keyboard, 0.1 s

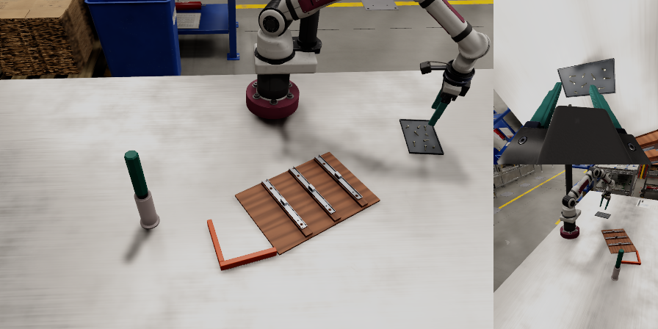R 533 751 929, -2 98 18, -37 16 -92, 56. Camera 1591, 0 72 70, 100 0 0

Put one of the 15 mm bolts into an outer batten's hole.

> a5 f5 w5 i3 e6 j1 x33
